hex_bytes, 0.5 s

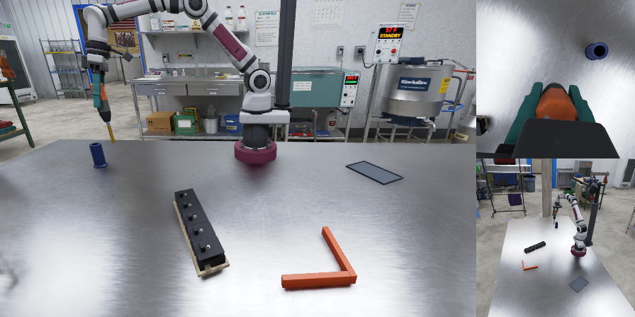R -436 135 752, -14 98 -17, -28 12 95, 33. Camera 1137, 0 40 92, 100 1 0

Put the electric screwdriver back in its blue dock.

B03B9B95B7078625E0FFF
